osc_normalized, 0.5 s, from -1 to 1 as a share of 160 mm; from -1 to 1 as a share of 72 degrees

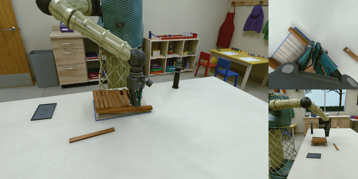R 744 74 83, 0 0 -100, 64 -76 0, 5. Base. Camera 1463 4 517, -89 8 -45, 8 100 2

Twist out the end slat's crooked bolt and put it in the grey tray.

[0.000, 0.000, 0.000, 0.000, 0.000, 0.000, 1.00, 0.000, 0.000, 0.000]
